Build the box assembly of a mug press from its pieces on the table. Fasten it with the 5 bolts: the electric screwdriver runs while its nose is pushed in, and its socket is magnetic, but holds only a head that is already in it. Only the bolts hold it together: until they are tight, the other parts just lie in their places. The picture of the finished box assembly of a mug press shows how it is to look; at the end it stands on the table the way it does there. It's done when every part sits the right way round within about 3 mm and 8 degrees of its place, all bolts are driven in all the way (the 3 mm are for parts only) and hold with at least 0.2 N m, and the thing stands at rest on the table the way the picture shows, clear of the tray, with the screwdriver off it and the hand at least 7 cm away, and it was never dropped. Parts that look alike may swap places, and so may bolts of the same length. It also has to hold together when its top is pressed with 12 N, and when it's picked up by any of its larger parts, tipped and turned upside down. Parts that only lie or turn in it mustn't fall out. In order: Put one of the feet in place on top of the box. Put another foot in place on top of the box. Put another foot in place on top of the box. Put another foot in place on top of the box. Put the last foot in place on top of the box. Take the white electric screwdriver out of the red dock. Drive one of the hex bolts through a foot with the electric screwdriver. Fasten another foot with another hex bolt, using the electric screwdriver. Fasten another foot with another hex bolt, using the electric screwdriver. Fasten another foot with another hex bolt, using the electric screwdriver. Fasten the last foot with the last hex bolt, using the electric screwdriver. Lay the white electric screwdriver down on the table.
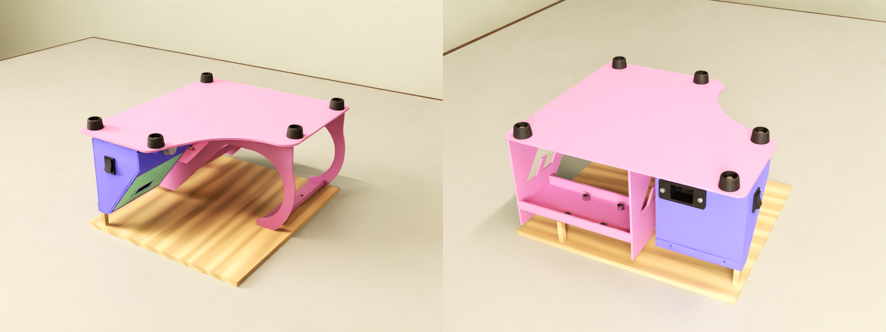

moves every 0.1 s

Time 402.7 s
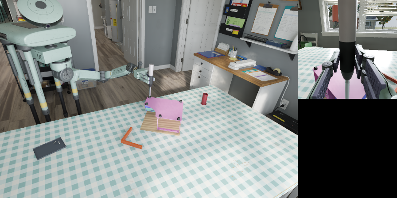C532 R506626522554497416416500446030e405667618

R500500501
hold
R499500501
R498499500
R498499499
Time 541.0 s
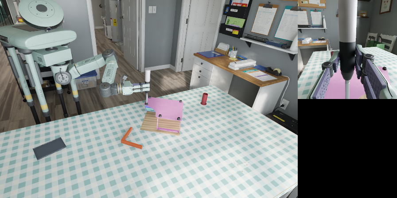C532 R500626499598495517517500401030e433609576

R500502500
R500502500
R500502501
hold
R499500500
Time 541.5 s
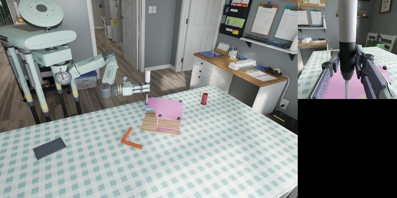C532 R500628499598495517517499401030e433609576

hold
R499500499
R499500499
hold
R501500499
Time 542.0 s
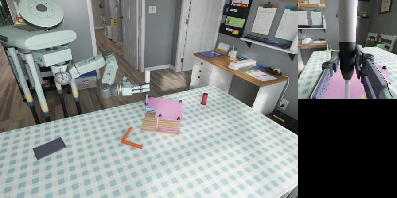C532 R500628499598495517517500401030e433609576

R501500500
R501500501
R501500502
R500500502
R499500500
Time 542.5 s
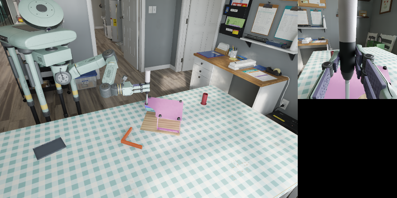C532 R500628499598495517517499401030e433610576

R499500499
R499500498
R500500498
R501500499
R502500500500500500500
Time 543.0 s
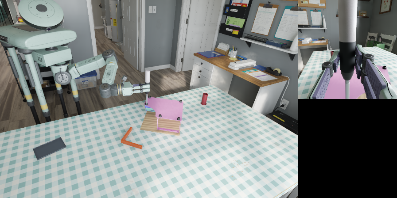C532 R500628498598495517517500401030e433610576

hold
R500501501
R499501501
R499501501
hold
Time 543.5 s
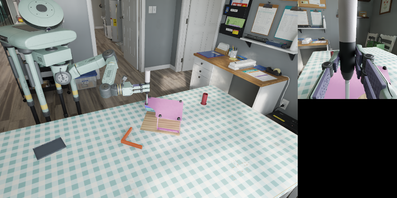C532 R500628499598495517517499401030e433610576

hold
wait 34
R500502500
R500503500
R500504500
hold
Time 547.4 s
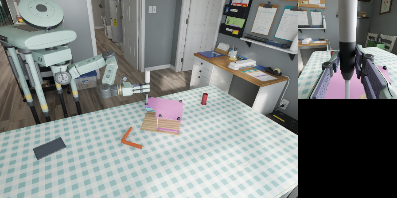C532 R500628499598495517517499401030e433610576

R500503500
R500503500
R500504500
hold
hold
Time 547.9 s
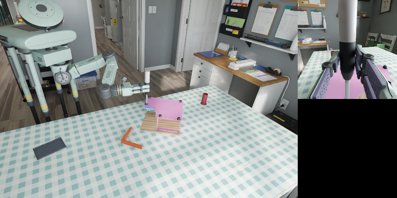C532 R500628499598495517517500402030e433610576

hold
R501504499
R501505499
hold
hold
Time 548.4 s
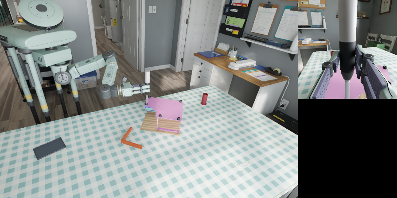C532 R500628499598494517517500401030e433610576

hold
hold
Re505525505
hold
hold
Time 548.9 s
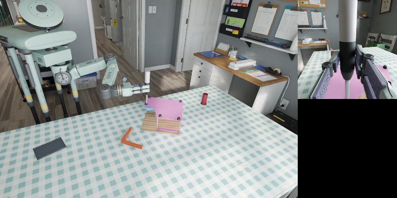C532 R500629499598495517517500402030e435616577

hold
hold
hold
hold
hold
